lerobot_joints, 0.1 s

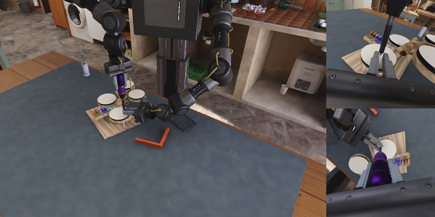R joints 109 12 -120 105 -61 12 -49, 496 -109 253, 0 0 -100, 77 -64 0, 35. L joints 56 14 -105 67 2 33 -126, 497 -97 101, -8 -97 -23, -100 8 0, 9. Torso joints 811. Camera 1305 314 823, -76 -20 -62, -26 96 0
{"right_j1.pos": 109.0, "right_j2.pos": 12.0, "right_j3.pos": -120.0, "right_j4.pos": 105.0, "right_j5.pos": -60.6, "right_j6.pos": 11.5, "right_j7.pos": -49.5, "right_grip.pos": 32, "left_j1.pos": 56.5, "left_j2.pos": 14.4, "left_j3.pos": -105.4, "left_j4.pos": 67.5, "left_j5.pos": 1.8, "left_j6.pos": 32.9, "left_j7.pos": -126.3, "left_grip.pos": 9, "t1.pos": 810.8}

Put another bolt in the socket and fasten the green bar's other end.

{"right_j1.pos": 109.4, "right_j2.pos": 12.1, "right_j3.pos": -119.8, "right_j4.pos": 105.1, "right_j5.pos": -60.7, "right_j6.pos": 11.8, "right_j7.pos": -49.4, "right_grip.pos": 23, "left_j1.pos": 56.5, "left_j2.pos": 14.5, "left_j3.pos": -105.4, "left_j4.pos": 67.5, "left_j5.pos": 1.8, "left_j6.pos": 32.9, "left_j7.pos": -126.3, "left_grip.pos": 9, "t1.pos": 810.9}
